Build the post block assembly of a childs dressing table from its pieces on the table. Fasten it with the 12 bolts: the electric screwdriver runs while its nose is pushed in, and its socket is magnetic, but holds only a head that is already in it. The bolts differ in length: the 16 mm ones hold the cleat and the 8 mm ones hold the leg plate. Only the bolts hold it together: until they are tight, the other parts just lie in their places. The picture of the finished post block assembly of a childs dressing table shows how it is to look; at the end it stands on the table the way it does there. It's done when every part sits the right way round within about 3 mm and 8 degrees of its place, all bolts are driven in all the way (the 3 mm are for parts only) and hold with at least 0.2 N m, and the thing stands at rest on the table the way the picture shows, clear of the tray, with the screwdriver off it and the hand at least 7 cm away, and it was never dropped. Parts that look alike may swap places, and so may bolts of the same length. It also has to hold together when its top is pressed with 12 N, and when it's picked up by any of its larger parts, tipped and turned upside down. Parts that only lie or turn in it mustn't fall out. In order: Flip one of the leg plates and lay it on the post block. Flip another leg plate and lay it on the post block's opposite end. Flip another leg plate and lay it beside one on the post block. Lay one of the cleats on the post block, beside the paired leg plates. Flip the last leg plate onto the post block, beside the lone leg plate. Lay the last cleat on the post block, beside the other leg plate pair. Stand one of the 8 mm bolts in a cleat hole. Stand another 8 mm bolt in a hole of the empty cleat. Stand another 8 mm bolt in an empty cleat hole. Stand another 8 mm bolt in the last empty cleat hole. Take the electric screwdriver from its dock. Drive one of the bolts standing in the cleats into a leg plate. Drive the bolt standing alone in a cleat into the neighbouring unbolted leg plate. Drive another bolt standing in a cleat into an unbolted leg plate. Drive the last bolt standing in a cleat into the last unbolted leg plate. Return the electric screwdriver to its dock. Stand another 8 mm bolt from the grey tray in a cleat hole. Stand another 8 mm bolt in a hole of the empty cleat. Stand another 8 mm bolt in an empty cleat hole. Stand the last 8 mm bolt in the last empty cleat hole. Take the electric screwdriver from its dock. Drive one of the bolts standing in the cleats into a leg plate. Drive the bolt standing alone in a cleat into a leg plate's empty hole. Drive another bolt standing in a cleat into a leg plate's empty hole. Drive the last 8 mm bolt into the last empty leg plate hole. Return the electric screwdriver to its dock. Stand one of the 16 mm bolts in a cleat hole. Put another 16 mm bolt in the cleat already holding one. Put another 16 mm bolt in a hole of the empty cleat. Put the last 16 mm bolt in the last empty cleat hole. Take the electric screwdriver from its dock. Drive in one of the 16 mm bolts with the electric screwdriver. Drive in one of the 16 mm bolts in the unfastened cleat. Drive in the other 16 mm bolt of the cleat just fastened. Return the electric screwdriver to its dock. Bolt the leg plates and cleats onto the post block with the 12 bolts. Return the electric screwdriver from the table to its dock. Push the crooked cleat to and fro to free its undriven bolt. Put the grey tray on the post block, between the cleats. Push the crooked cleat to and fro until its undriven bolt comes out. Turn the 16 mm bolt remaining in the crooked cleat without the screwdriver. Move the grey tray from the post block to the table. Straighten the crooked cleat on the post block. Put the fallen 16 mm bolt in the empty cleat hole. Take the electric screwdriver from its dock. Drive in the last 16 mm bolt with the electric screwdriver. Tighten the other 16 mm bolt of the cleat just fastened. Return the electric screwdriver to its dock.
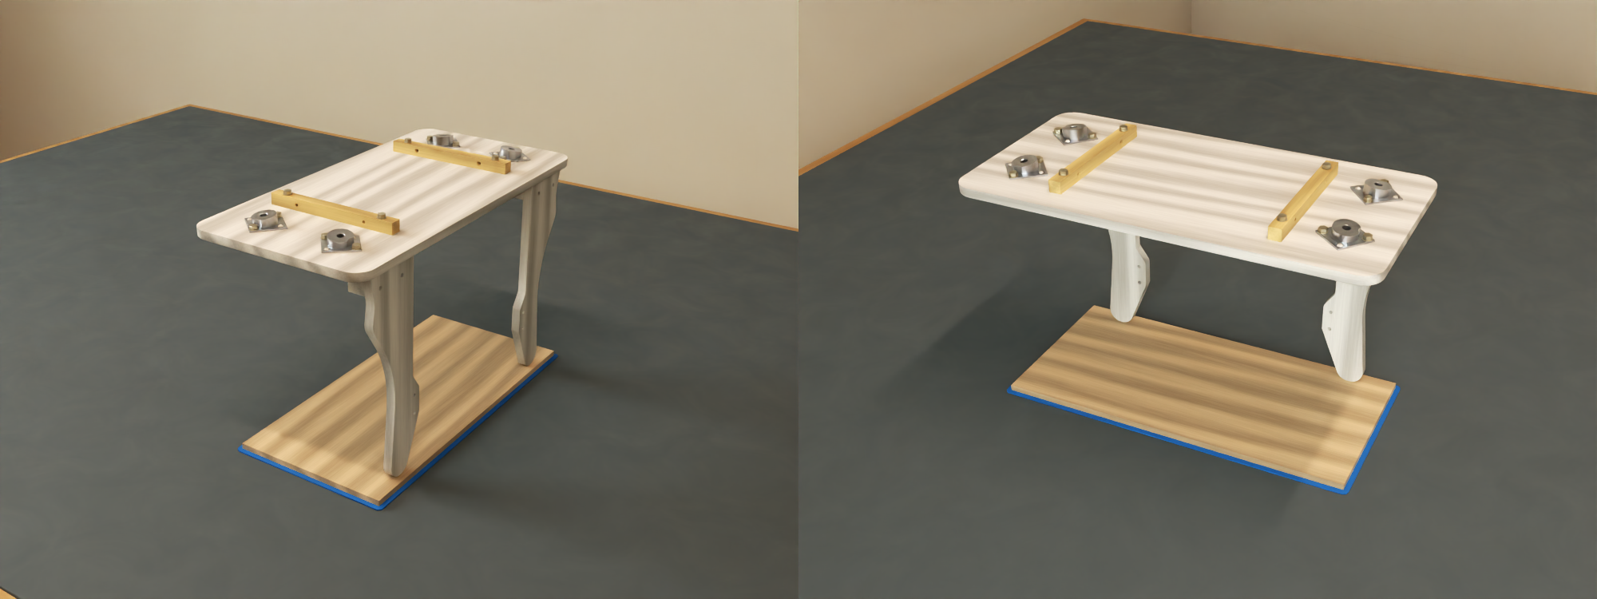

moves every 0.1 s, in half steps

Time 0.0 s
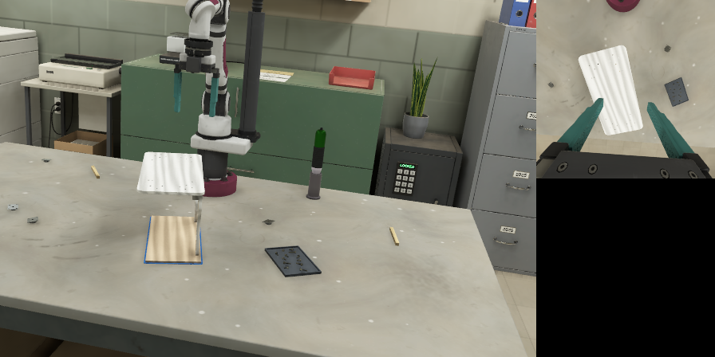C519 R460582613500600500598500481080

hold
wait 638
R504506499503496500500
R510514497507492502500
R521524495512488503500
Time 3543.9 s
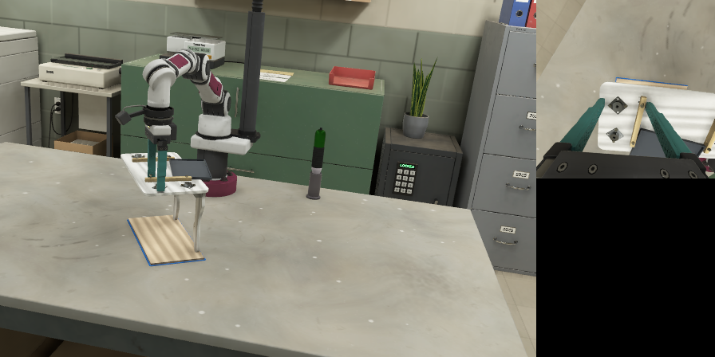C519 R444617574499600501458499591075

R501478502
R500476500
R498482504500496500500
R494492512500488500500
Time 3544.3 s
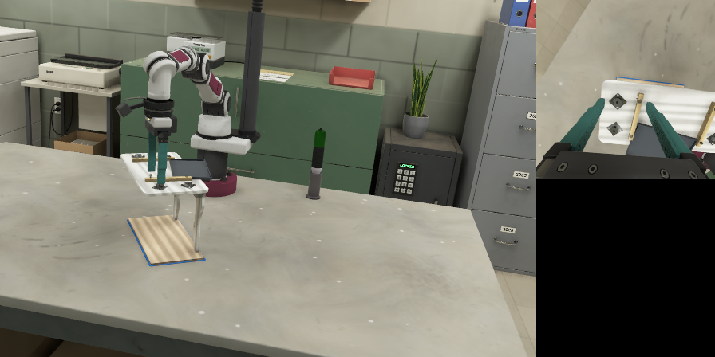C519 R444613575499600501457499590075

R494498512500488500500
R496500505500494500500
R498500501
hold
R500500500500500500460
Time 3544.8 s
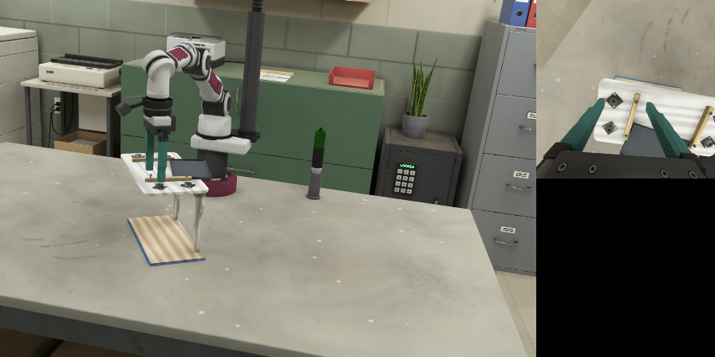C519 R443613576499600501452499588075

R500500500500500500460
R500500500500500500460
R500500500500500500460
R500500500500500500460
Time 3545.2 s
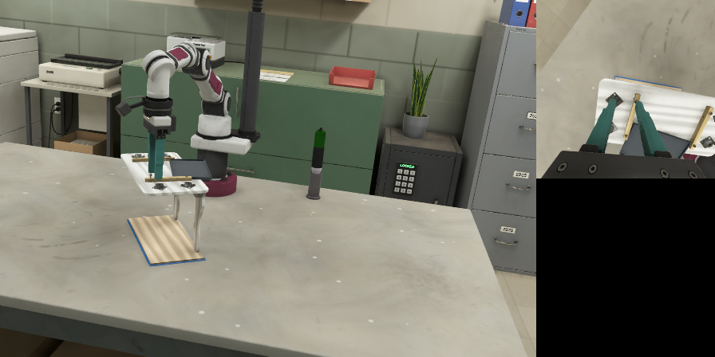C519 R443613576499600501452499588033

R500500500500500500464
hold
hold
hold
hold
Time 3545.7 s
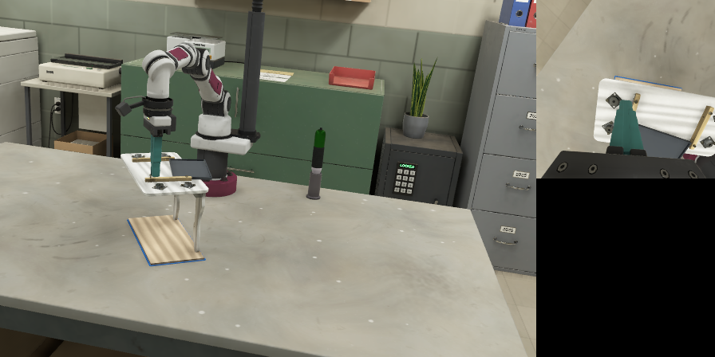C519 R443613576499600501452499588000

R500506500
R500514503
R500518503
R498516501
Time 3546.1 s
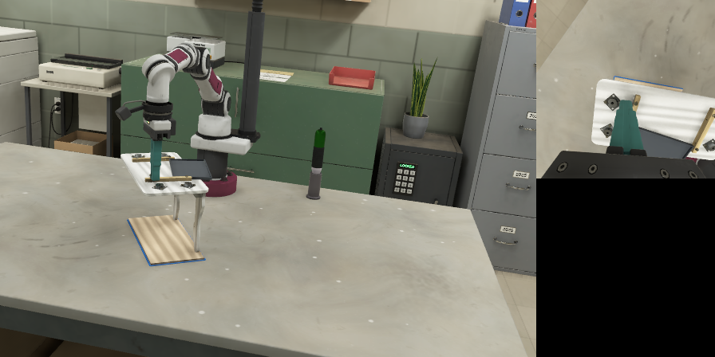C519 R443616576499600501452499588000

R499514498
R499510498
R500506500
R500504500
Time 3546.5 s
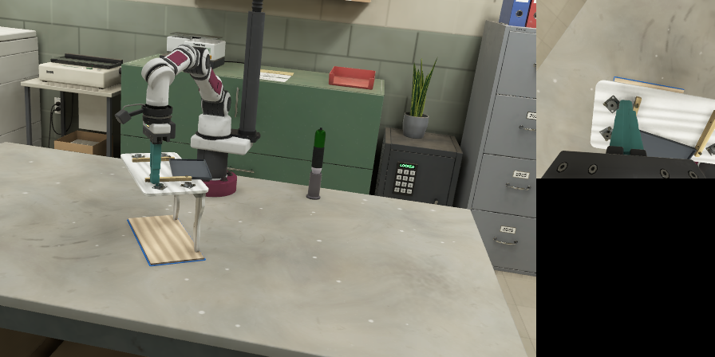C519 R443617576499600501452499588000

hold
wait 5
R500504500500500500514
R500504500500500500512
R501502502
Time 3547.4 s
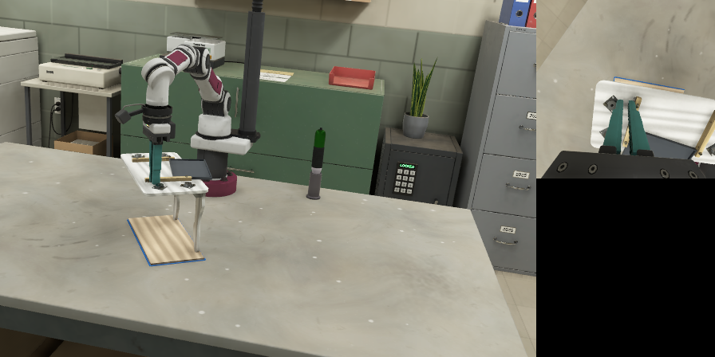C519 R442617576499600500452499588010

hold
R500502500500498500517
hold
hold
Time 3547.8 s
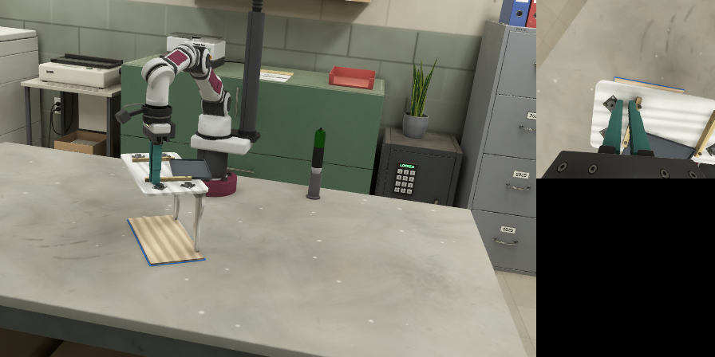C519 R442617576499600500452499588010

R500502503
R502502499
R502502499500498500500
hold
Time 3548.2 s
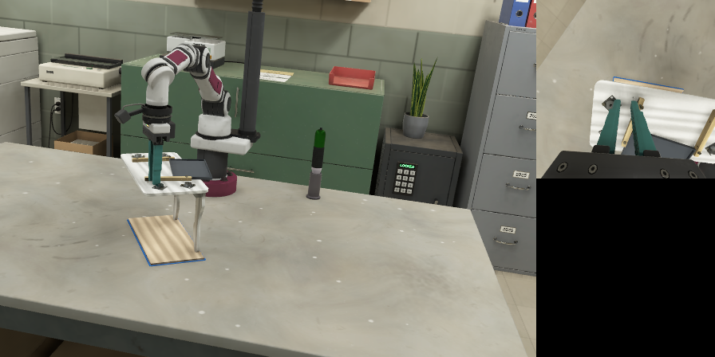C519 R442617577499600501452499588018

hold
hold
hold
hold
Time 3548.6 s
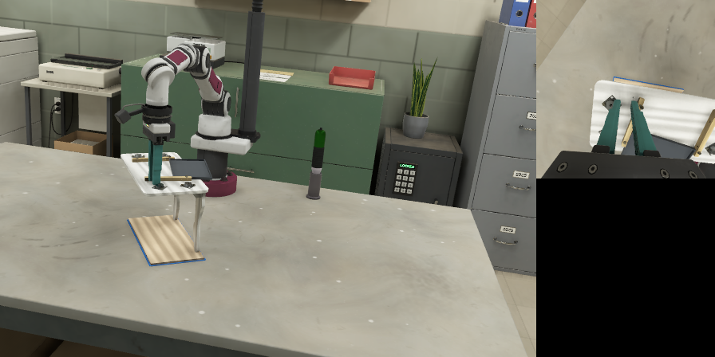C519 R442617577499600501452499588018

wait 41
R500502500
hold
hold
hold
R500502503
hold
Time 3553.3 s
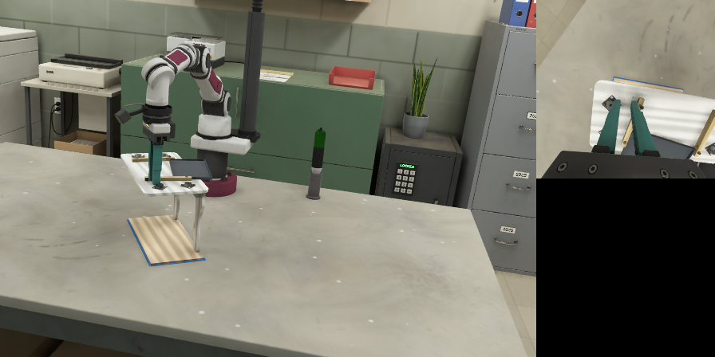C519 R442617577499600501452499588018

hold
hold
hold
hold
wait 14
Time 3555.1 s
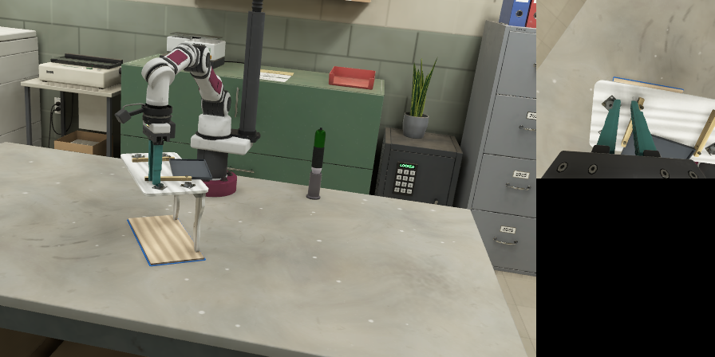C519 R442617577499600500452499588018

hold
R500502500
hold
hold
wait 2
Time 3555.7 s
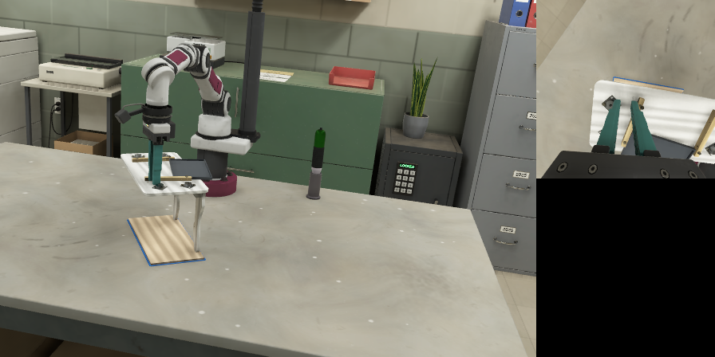C519 R442617577499600500452499588018

hold
hold
hold
R500502500500498500491
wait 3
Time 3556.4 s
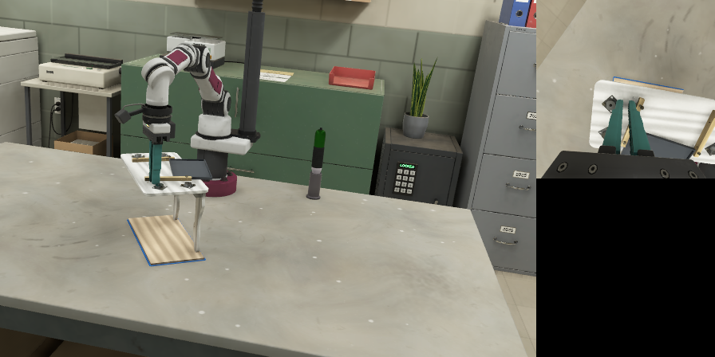C519 R442617577499600500452499587009

R500500500
R500492503
R500482503
R500478500
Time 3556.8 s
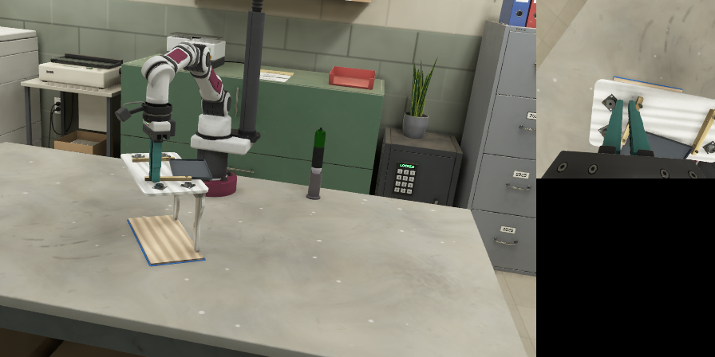C519 R442615577499600500451499587009

R500480500502506499500
R500488500502538499500
R500496500500570500500
R500500500500588500500
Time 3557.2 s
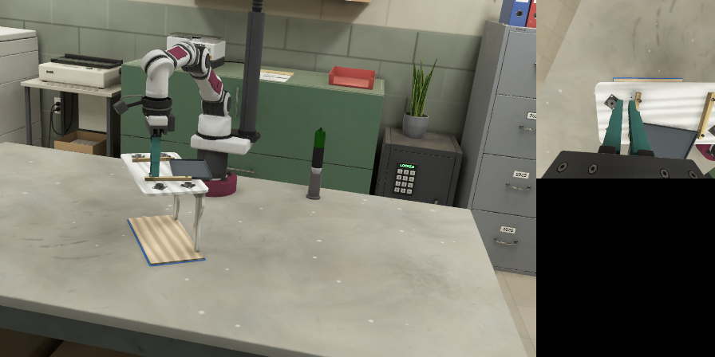C519 R442613577500600501475499597009

R500500500500590500500
R500500500500590500500
R500500500500590500500
R500500500500590500500
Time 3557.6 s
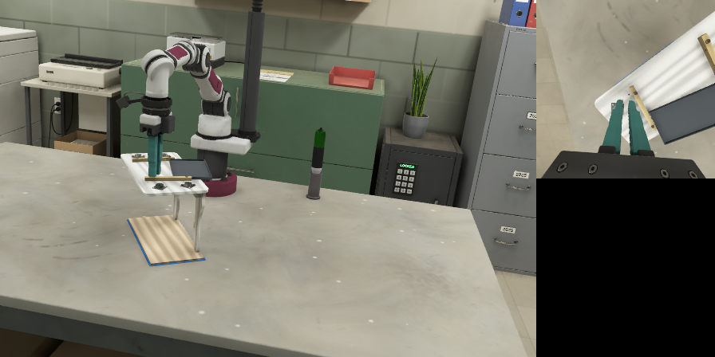C519 R442613577500600500532500595009

R500500500500592500500
R500500500500592500500
R502500503502584499500
R504500522502552499500
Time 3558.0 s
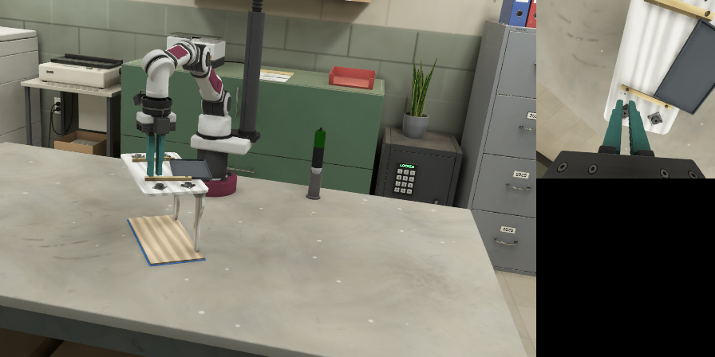C519 R442613577500600500587500550009

R508498544500520500500
R507498557
R509498556500500500540
R505498536503500500540
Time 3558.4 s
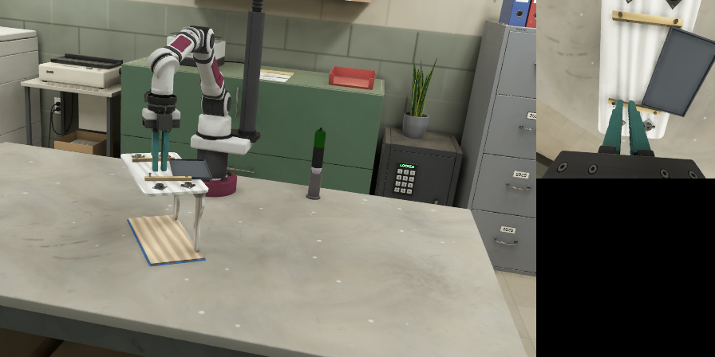C519 R444613588500600499591500541013

R501498514503498500540
R500500503503498500540
R500500500500500500538
R500500500500500500500
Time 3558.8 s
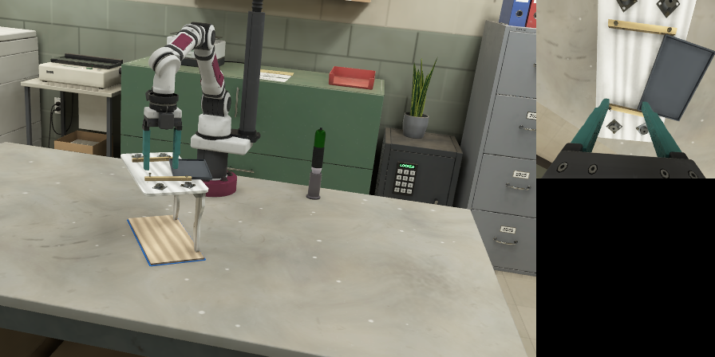C519 R444612589500600501591500542059

R500500500
hold
R500502500
R501510502
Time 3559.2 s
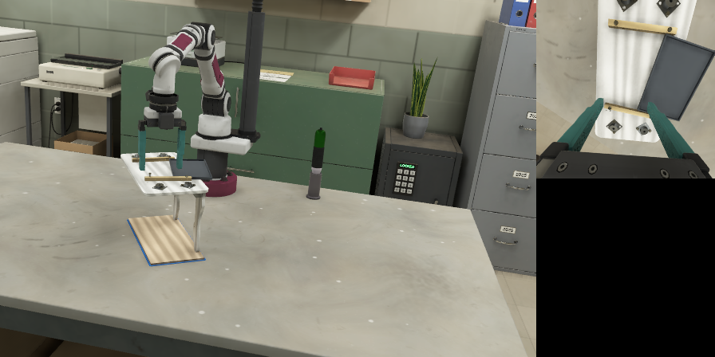C519 R444613589500600500591500542080

R501516502
R501516502
R502514499
R502512499
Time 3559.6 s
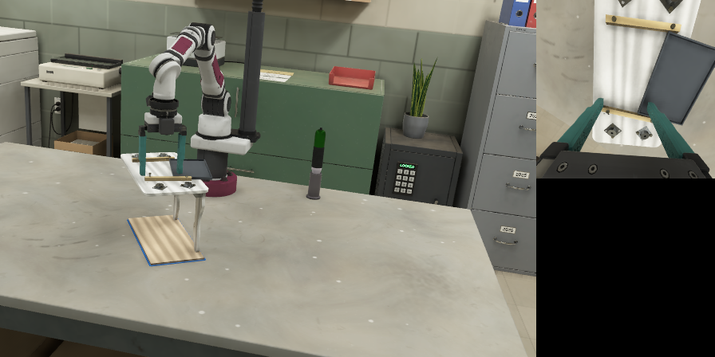C519 R444616589500600501591500542080

R500510500
hold
hold
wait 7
R499500498
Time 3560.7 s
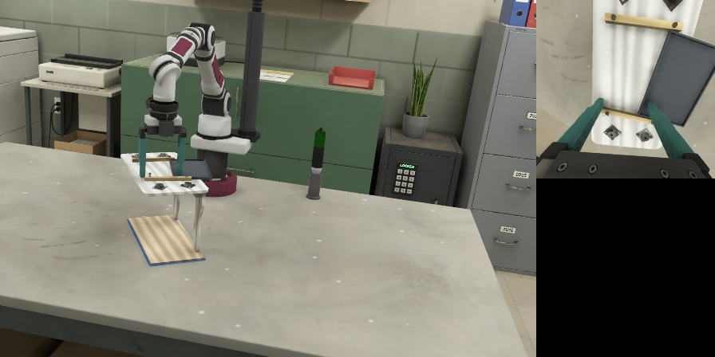C519 R444617590500600501591500542080

R493500498
R492500496
R495502494
R500502493
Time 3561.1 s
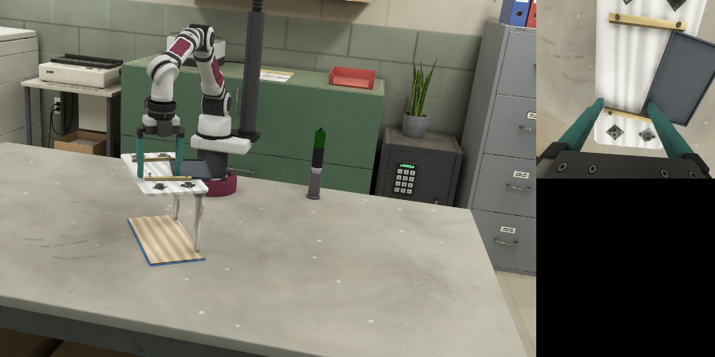C519 R443617589500600500591500542080

R504500492
R506498491
hold
hold
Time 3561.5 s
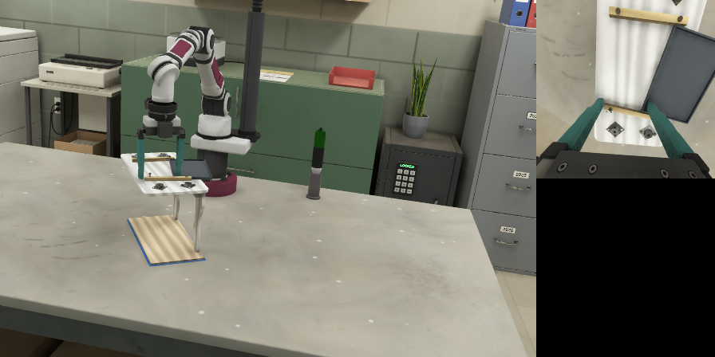C519 R444617587500600501591500542080

R500500500500500500480
hold
hold
hold
hold
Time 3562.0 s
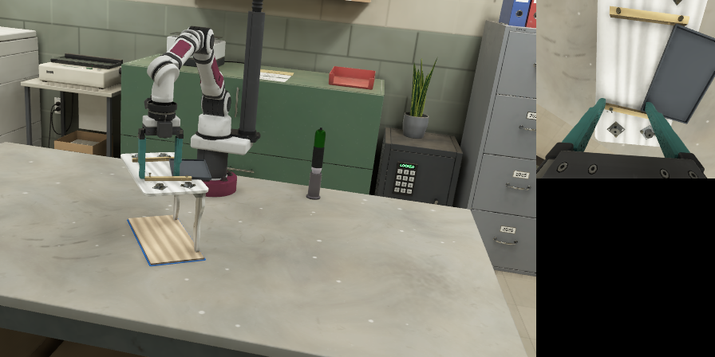C519 R443617587500600500591500542073

hold
hold
hold
hold
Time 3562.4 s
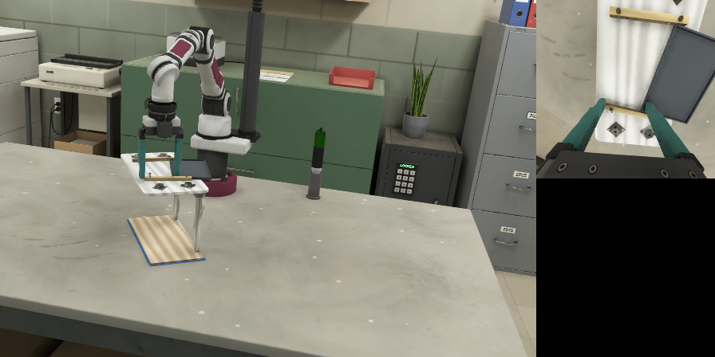C519 R443617587500600500591500542072

hold
hold
hold
hold
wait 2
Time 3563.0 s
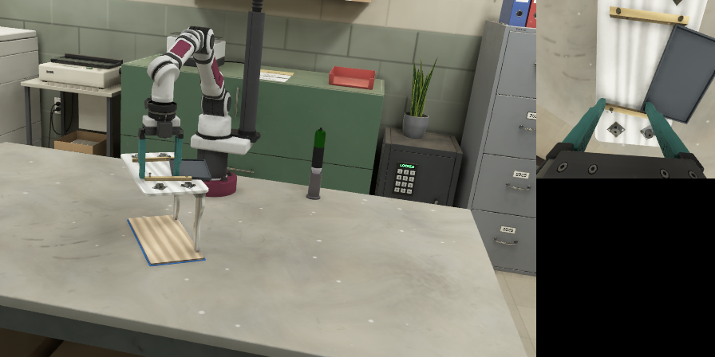C519 R443617587499600500591500542072

hold
hold
hold
hold
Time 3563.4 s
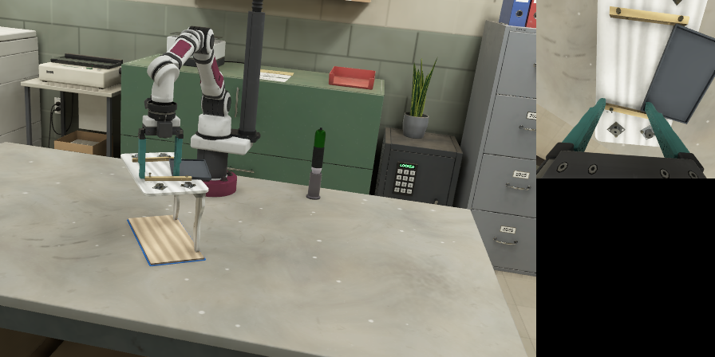C519 R443617587499600500591500542072

hold
hold
hold
hold
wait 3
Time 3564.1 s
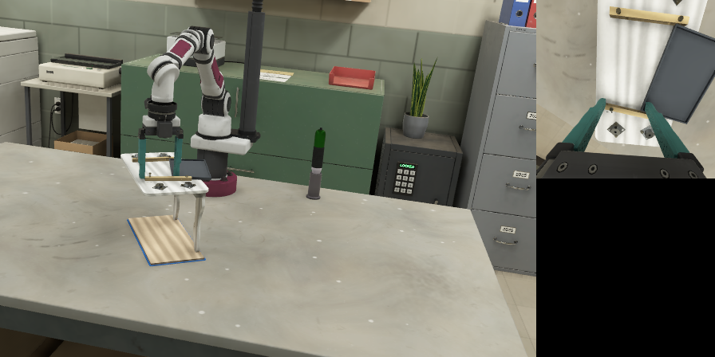C519 R443617587499600500591500542072

hold
hold
hold
hold
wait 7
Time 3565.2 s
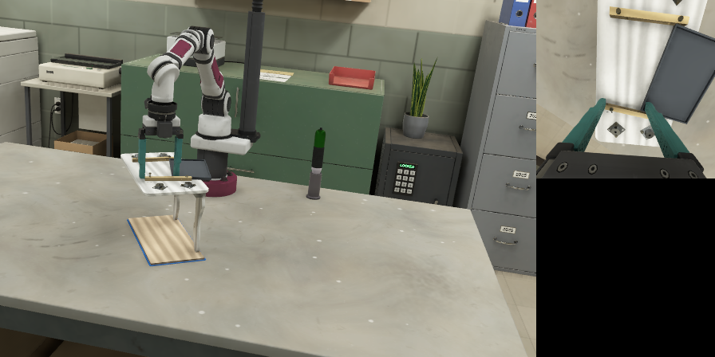C519 R443617587499600500591500541072

hold
hold
hold
hold
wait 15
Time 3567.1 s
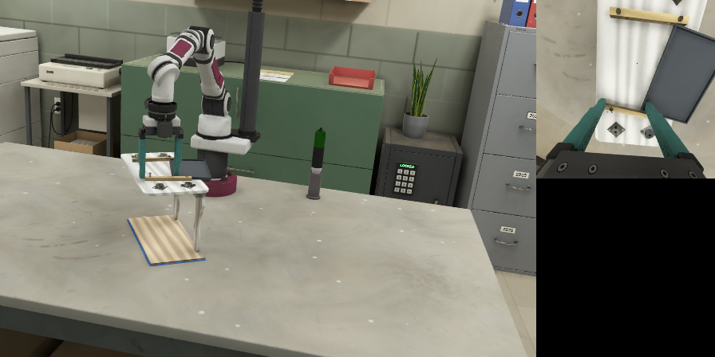C519 R443617587499600500591500541072

hold
hold
hold
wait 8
R503502500500498497514
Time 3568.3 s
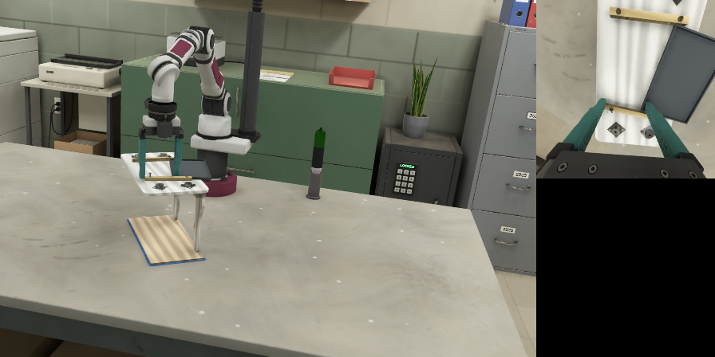C519 R443617587499600500591500541072

hold
hold
R500500500500500500500
R500498500
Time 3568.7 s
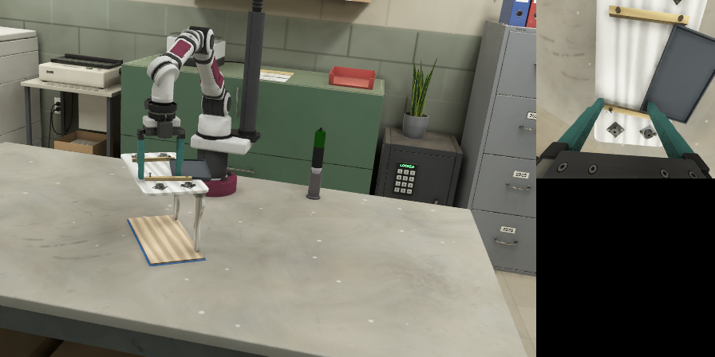C519 R444617587500600501591500542080

R500490500
R499482498
R499478498
R500482500500490500500
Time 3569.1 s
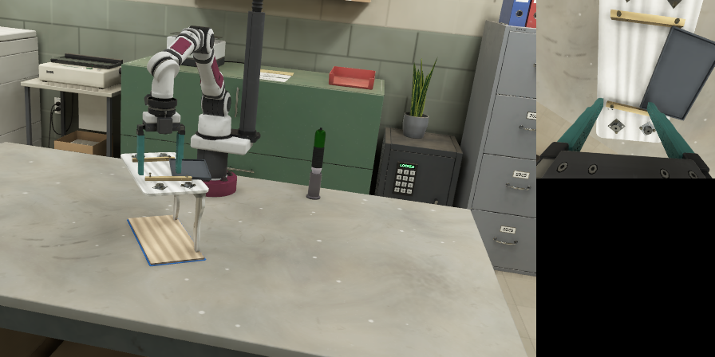C519 R443614587500600500591500542080

R500488500500452500500
R498496501500414500500
R498500501500394500500
R500500500500390500500
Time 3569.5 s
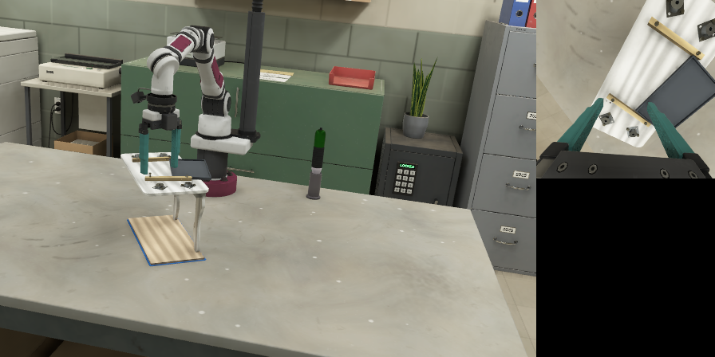C519 R443613587500600501558500581080

R502500499500392500500
R502500499500392500500
R500500500500392500500
R499500496500402500500
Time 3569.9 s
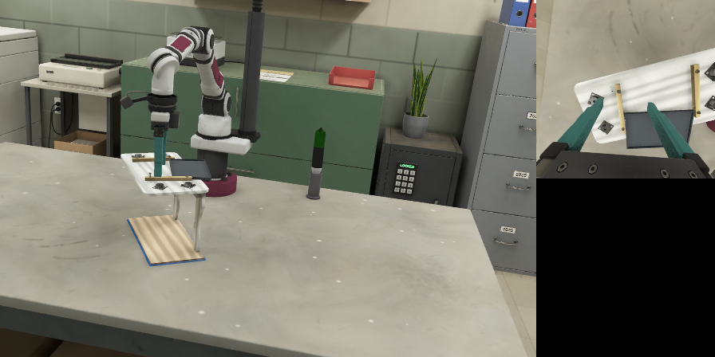C519 R444613587500600501493499600080

R498500477498440501500
R499500458
R498498447
R499498451500500500500
